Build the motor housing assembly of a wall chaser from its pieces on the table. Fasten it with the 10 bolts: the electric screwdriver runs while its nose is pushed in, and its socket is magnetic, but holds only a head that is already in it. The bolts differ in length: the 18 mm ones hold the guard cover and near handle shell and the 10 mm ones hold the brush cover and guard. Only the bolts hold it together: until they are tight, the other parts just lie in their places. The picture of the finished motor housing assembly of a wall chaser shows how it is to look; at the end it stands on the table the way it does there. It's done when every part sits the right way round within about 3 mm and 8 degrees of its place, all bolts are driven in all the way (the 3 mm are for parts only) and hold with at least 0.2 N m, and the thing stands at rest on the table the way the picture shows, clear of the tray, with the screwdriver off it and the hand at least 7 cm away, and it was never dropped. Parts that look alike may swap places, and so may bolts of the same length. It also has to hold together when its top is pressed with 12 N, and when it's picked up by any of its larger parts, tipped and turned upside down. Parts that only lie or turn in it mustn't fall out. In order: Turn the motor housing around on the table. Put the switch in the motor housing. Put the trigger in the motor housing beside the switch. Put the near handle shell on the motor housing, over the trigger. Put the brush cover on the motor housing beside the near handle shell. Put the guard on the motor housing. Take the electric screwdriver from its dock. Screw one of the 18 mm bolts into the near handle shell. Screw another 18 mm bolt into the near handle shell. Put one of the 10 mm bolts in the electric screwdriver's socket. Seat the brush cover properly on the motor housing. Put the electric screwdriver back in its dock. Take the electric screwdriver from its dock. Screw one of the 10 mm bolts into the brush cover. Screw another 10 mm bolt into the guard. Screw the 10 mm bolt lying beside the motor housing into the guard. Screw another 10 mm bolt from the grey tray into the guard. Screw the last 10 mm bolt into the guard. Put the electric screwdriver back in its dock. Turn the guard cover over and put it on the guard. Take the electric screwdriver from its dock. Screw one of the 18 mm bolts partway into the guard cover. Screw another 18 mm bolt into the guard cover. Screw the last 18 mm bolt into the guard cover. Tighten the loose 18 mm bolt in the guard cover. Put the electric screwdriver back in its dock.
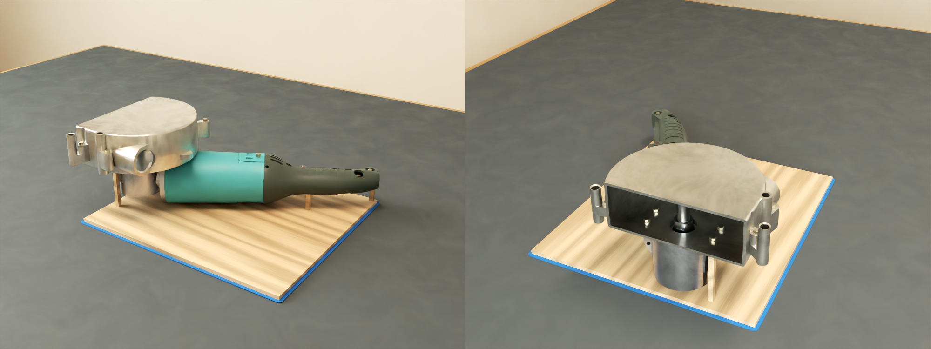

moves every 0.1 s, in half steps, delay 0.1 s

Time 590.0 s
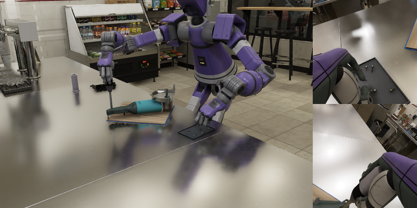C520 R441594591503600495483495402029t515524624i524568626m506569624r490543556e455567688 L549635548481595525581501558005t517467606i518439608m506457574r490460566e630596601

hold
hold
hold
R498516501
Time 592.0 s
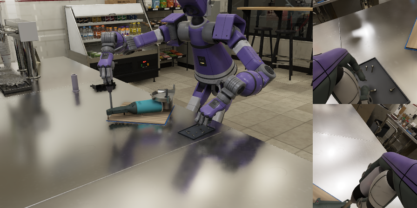C520 R441595591504600494483495402029t513524624i523567626m506569624r490543555e455568688 L549635548481595525581501558005t517467606i518439608m506457574r490460566e630596601

R500504500m500487495
hold
hold
hold
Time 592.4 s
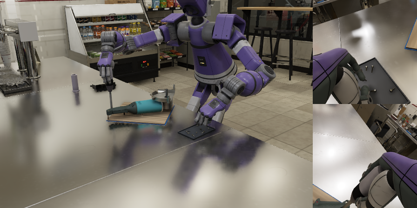C520 R441594591504600494483495402030t515524624i523567626m506569624r490543555e455567688 L549635548481595525581501558005t517467606i518439608m506457574r490460566e630596601

hold
hold
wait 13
R500502500
R502494499
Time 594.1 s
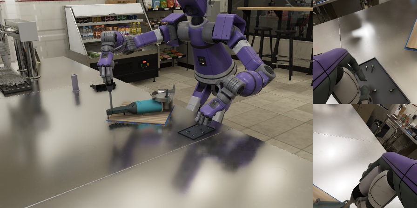C520 R441594591504600494483495402030t515524624i523567626m506569624r490543555e455567688 L549635548481595525581501558005t517467606i518439608m506457574r490460566e630596601

R502490499
R502484499
R500478500
R500476500t503530490
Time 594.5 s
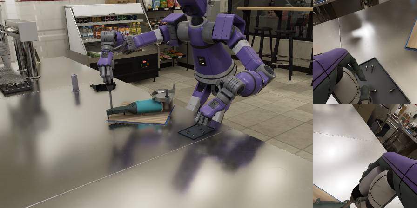C520 R441593591504600495483496402030t515524624i523567626m506569624r490543555e455567687 L549636547481595525581501558005t517467606i518439608m506457574r490460566e630596601

R499484503
R498486501
R500484500
R501482502
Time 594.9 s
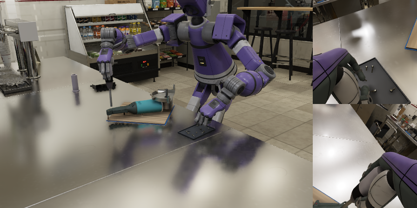C520 R441589591504600495483495402030t515524624i523568626m506569624r490543555e455565687 L549635547481595525581501558005t517467606i518439608m506457574r490460566e630596601

R501484502
R500490500
hold
hold
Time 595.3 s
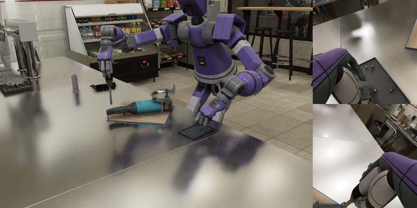C520 R441587591504600495483495402030t515524624i523568626m506569624r490543555e455564687 L549635548481595525581501558005t517467606i518439608m506457574r490460566e630596601

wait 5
Rt502529490
hold
hold
hold
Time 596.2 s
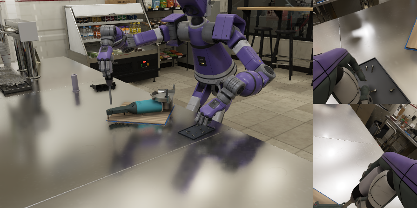C520 R441587591504600495483495402030t515524624i523567626m506569624r490543555e455564686 L549635547481595525581501558005t517467606i518439608m506457574r490460566e630596601

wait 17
Rt502529490
hold
hold
hold
hold
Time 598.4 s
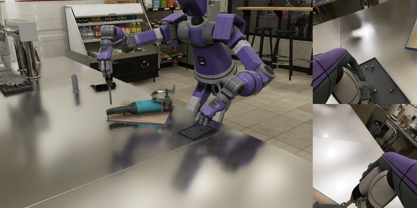C520 R441587591504600495483495402030t515524624i523567626m506569624r490543555e455564686 L549635547481595525581501558005t517467606i518439608m506457574r490460566e630596601

hold
Ri499484495
hold
Ri498484495
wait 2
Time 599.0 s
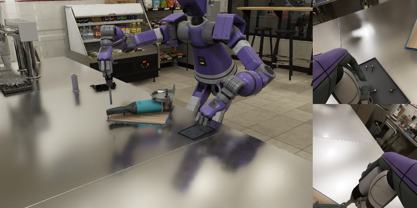C520 R441587591504600495483495402029t514524624i525567626m506569624r490543555e455564686 L549635547481595525581501558005t517467606i518439608m506457574r490460566e630596601

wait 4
Rt503530490
hold
hold
Rt504530490
hold
hold
hold
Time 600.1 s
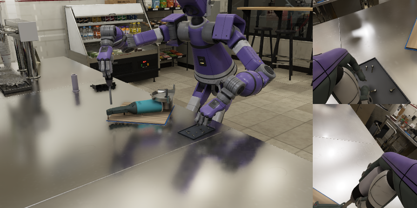C520 R441587591504600495483495402029t515524624i524567626m506569624r490543555e455564686 L549635547481595525581501558005t517467606i518439608m506457574r490460566e630596601

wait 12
Rt504530490
hold
hold
hold
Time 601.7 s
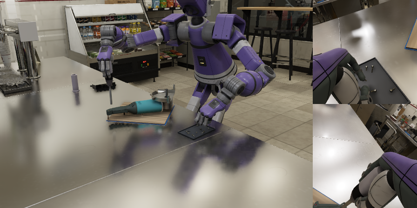C520 R441587591504600495483495402029t515524624i524567626m506569624r490543555e455564686 L549635547481595525581501558005t517467606i518439608m506457574r490460566e630596601

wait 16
L501504502
L498522505
L495538510501500497500
L495536508
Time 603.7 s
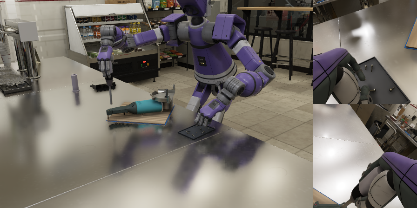C520 R441587591504600495483495402029t515524624i524567626m506569624r490543555e455564686 L549639548481595526581500558005t517467606i518439608m506457574r490460566e629597602

L495526504
L499516503
L501508502
L502504499
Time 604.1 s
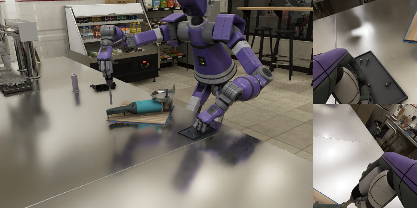C520 R441587591504600495483495402029t515524624i524567626m506569624r490543555e455564686 L548644549482595526581499558005t517467606i518439608m506457574r490460566e628599603

hold
L500502500
hold
hold
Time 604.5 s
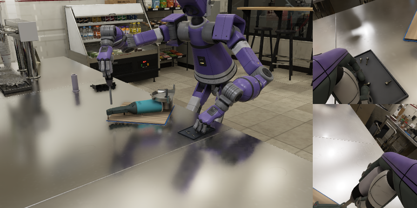C520 R441587591504600495483495402029t515524624i524567626m506569624r490543555e455564686 L548644549482595526581500559005t517467606i518439608m506457574r490460566e628599603

hold
hold
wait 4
Li500500501
hold
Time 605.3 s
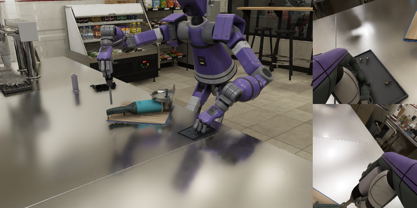C520 R441587591504600495483495402029t515524624i524567626m506569624r490543555e455564686 L548644549482595526581500559005t517467606i518439608m506457574r490460566e628599603

hold
hold
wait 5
L500502500
Li499499499
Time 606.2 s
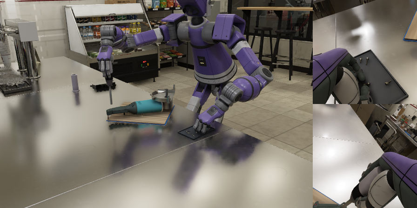C520 R441587591504600495483495402029t515524624i524567626m506569624r490543555e455564686 L548644549482595526581500559005t517467606i518439608m506457574r490460566e628599603

hold
Rt503530490
hold
hold
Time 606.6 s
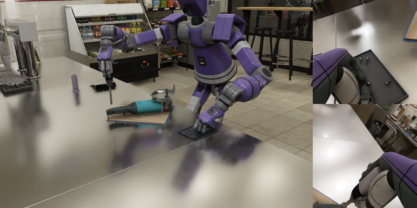C520 R441587591504600495483495402029t515524624i524567626m506569624r490543555e455564686 L548644549482595526581500559005t517467606i518439607m506457574r490460566e628599603

Li499500501
Lt500500501
hold
hold
Lt500497500i500504500
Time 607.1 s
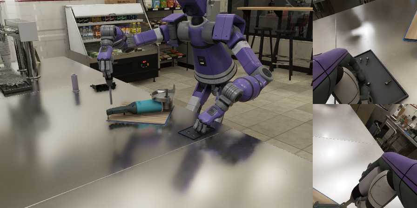C520 R441587591504600495483495402029t515524624i524567626m506569624r490543555e455564686 L548644549482595526581500559005t517467606i518439608m506457574r490460566e628599603

Lt500496500i500505500
Lt500496500i501505500
Li501505500
Li501505500
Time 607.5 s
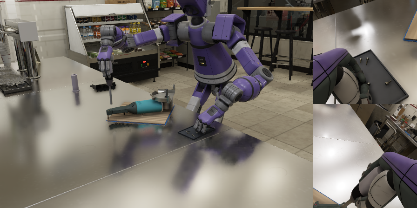C520 R441587591504600495483495402029t515524624i524567626m506569624r490543555e455564686 L548644549482595526581500559000t518463606i519444608m506457574r490460566e628599603

Lt500498500i500505500
Lt500498500
Lt500497500
Lt500501500
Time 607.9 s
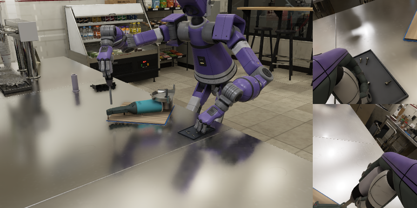C520 R441587591504600495483495402029t515524624i524567626m506569624r490543555e455564686 L548644549482595526581500559000t518462606i519448608m506457574r490460566e628599603

Lt500496498i501505497m500500499r500500499
Lt501492495i502509494m500500497r500500497
Lt502488493i503512492m500500497
Lm500500497r500500497
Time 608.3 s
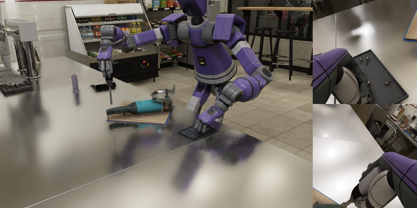C520 R441587591504600495483495402029t515524624i524567626m506569624r490543555e455564686 L548644549482595526581500559000t518461606i519449608m506457572r490460564e628599603

Lt501488493m500500497r500500497
Lm500500497r500500497
Lm500500497r500500497
Lm500500497r500499497
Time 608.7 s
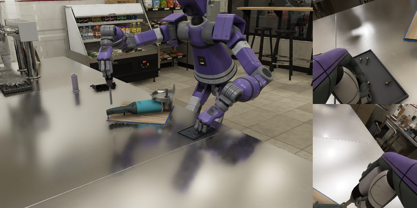C520 R441587591504600495483495402029t515524624i524567626m506569624r490543555e455564686 L548644549482595526581500559000t518461606i519449608m506457568r490460560e628599603

Lm500500497
Lm500500497r500499498
Lm500499498r500499498
Lm500499498
Lr500499499
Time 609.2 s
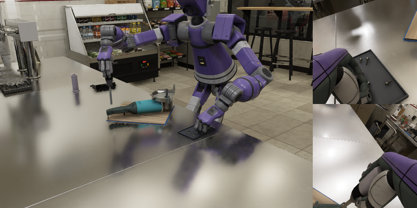C520 R441587591504600495483495402029t515524624i524567626m506569624r490543555e455564686 L548644549482595526581500559000t518461606i519449608m506456563r490458556e628599603

Lm500499499
Ri497483495
hold
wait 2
Rm500488496
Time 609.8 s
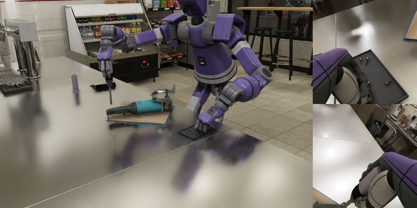C520 R441587591504600495483495402029t515524624i524567626m506569624r490543555e455564686 L548644549482595526581500559000t518461606i519449608m506455563r490457556e628599603

hold
hold
hold
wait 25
R510494498496498495500 L500494500
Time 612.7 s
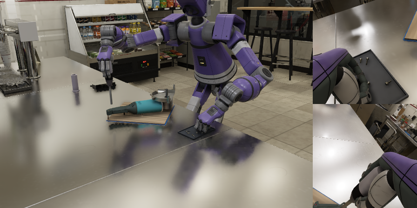C520 R441587591504600495483495402030t515524624i524567626m507569625r490543555e455564686 L548644549482595526581500559000t518461606i519449608m506455563r490457556e628599603

R525490493490496489500 L500486500
R546492481482492479500 L499472498
R568496471476486468500 L502462499
R581498464470482464500 L496450499503498501500
